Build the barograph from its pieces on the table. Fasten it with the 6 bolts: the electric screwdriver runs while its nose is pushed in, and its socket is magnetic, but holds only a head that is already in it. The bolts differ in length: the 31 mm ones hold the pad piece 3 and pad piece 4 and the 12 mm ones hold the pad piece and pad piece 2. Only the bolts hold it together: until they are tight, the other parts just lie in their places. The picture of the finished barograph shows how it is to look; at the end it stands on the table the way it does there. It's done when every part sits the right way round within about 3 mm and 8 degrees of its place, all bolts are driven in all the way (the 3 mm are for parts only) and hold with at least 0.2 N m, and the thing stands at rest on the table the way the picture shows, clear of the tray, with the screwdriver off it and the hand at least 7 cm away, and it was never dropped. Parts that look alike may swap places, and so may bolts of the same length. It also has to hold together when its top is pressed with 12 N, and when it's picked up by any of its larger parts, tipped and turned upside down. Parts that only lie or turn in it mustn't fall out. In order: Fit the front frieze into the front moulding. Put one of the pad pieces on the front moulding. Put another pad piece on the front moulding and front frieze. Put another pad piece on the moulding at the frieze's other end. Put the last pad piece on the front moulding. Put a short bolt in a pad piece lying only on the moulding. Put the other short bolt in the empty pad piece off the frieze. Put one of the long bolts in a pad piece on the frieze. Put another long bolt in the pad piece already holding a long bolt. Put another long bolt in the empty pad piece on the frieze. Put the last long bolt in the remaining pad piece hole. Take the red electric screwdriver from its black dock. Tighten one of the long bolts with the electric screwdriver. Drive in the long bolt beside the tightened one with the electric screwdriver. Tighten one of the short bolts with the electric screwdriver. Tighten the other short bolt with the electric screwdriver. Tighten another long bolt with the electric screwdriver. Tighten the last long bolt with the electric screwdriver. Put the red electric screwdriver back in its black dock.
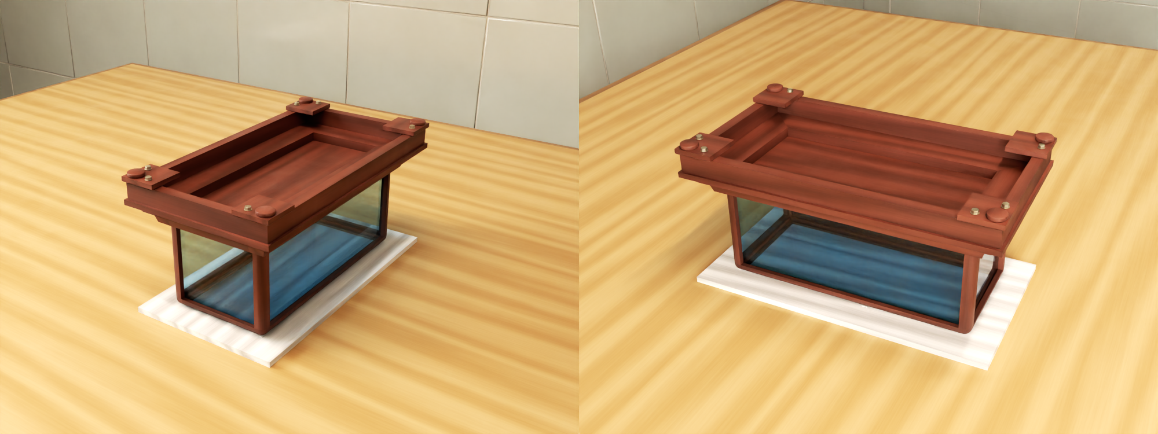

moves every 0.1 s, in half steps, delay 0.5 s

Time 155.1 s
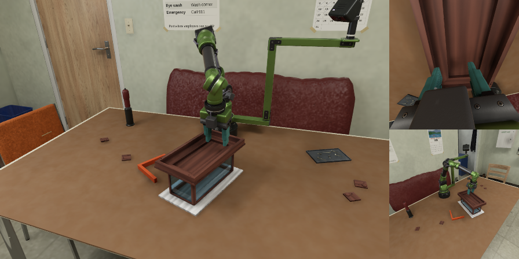C525 R519616463503599515411496545055e509534528

R596510469483482505500
R596514467483482505500
R597520465484484503500
R598522467484484501500
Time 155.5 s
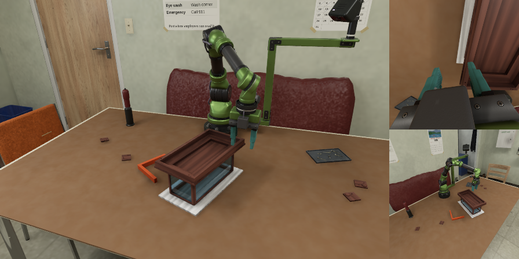C525 R543617455495600502405494532055e517535523

R596522467482484501500e539528465
R594526468482484501500
R594530468484482501500
R594530470484482499500
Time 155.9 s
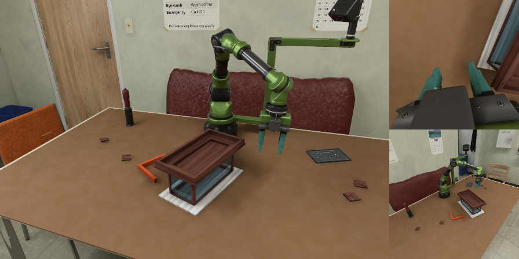C525 R562620449492599491402494521055e526539516

R596530469481484497500
R596532467481484497500
R592534468483482497500
R588534469483482497500
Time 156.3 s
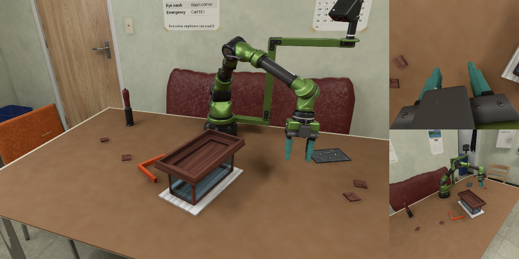C525 R586627442493597476400495507055e536546509

R588534471483484495500
R579538476485486494500
R566544481489488496500
R540546487493492497500e522544486
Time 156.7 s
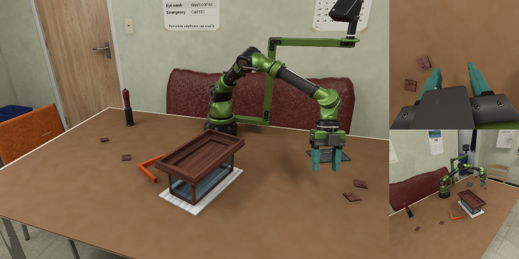C525 R605633436498594465400497497055e549556504

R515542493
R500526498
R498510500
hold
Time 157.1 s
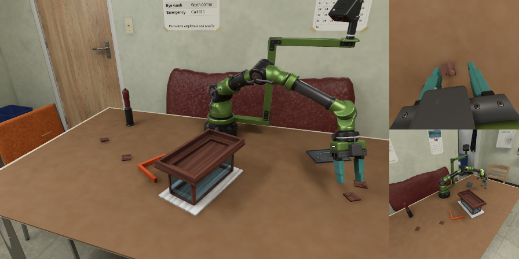C525 R623642432506589456401499486055e560567502

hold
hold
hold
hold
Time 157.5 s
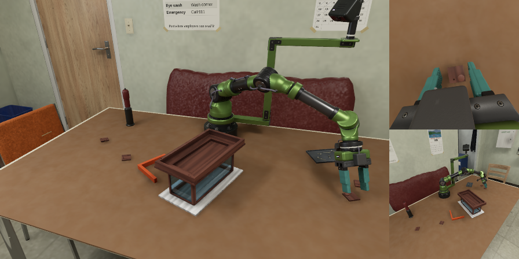C525 R625648431507589454401500485055e561571501

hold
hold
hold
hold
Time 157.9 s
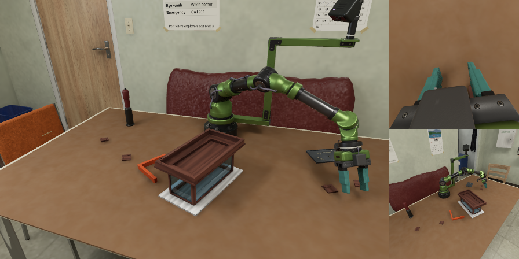C525 R625648431507589454401500485055e561571501

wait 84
R498494502
R495482505502500500500
R483476517508500501500
R461476535519498503500
R447484546525498504500
R445498548527498503500
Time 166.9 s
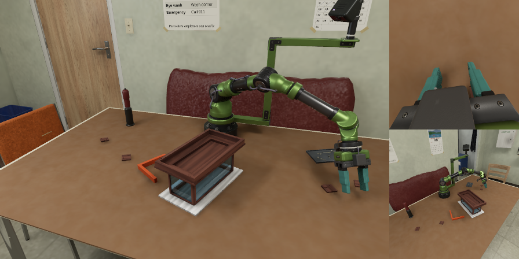C525 R624647431507589455401500485055e561570501

R456516538523500504500
R476530516
R492530503
R498518498
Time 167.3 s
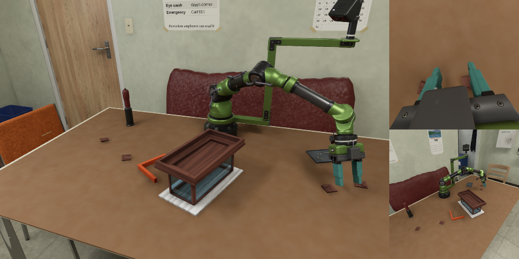C525 R615642439506594468401500484055e554563501

hold
hold
hold
hold
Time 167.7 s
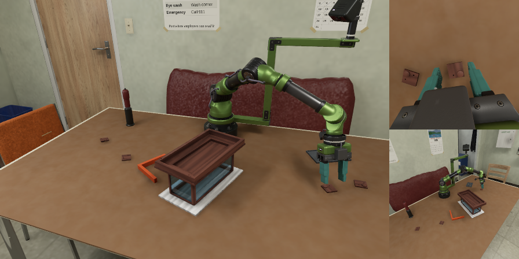C525 R611647442504597475401500484055e550563500

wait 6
R500504500
R500516500
R500528500
R502528502500498500500
R502522502
R502516500
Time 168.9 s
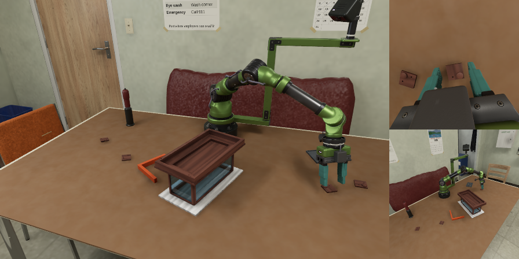C525 R611648442504597475401500484055e550563500

R500512500
R500506500
hold
R500500500500500500460
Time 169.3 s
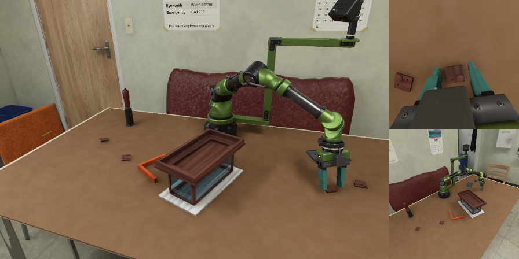C525 R611654442504597475401500483055e551566498

R500500500500500500460
R500500500500500500460
hold
hold
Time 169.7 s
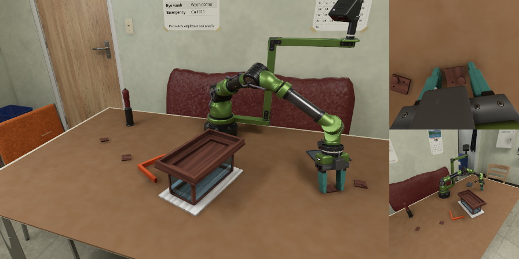C525 R611655442504597475401500483055e552566498

R500500500500500500460
hold
R500494500
R500486500
R500476500
R498468500
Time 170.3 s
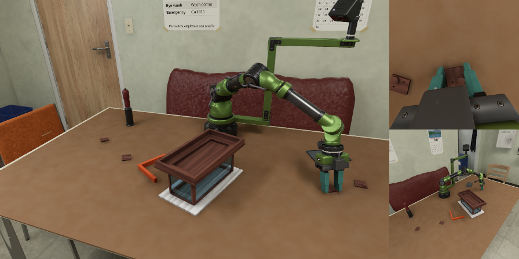C525 R611655442504597475401500483038e552566498

R498474500
R498490500
hold
hold
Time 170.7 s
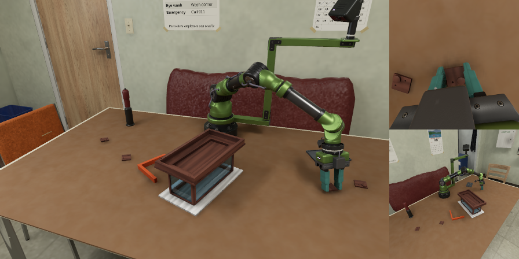C525 R611652442504597475401500483038e551565499

hold
hold
hold
hold
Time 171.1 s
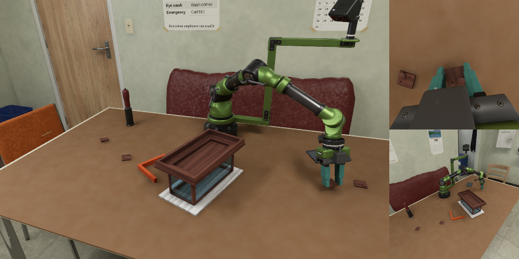C525 R611649442504597475401500483038e551563500

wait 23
R500500502500502500500
R485492507500512500500e488490502
R468484512500524500500
R458480513500532500500
R458478515500536500500
R458478515500536500500
R458480515502536500500
R458480515502536502500
R458478517500536502500
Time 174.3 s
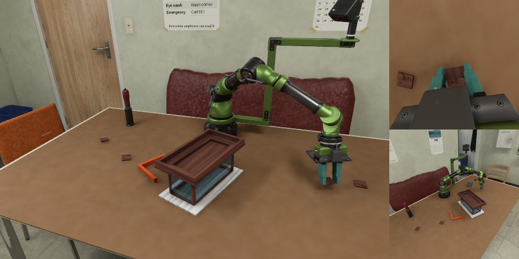C525 R605646444501597474400500499038e547559501

R461476519500536500500
R459478519500536500500
R459480519500536500500
R459480519500536500500
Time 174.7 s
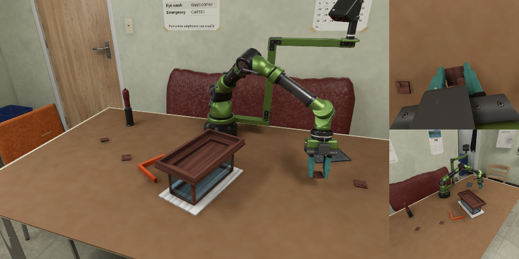C525 R597642447494597475403500523038e545552506

R459482519500536500500
R461482519502536500500
R461480519502536502500
R461480521500536502500
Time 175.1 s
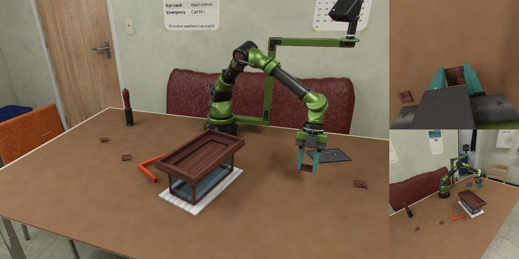C525 R588637451488597477413500549038e542546511

R459480521500536500500e481482518
R457480520500536500500
R456480518500536500500
R456482518502536500500
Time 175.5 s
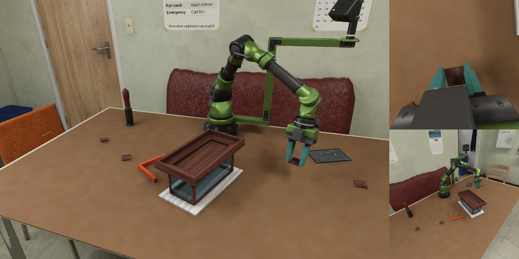C525 R579633455482597482430500571038e539542515

R459480519502536500500
R459478519500536500500
R459480519500536500500
R459480519500536502500
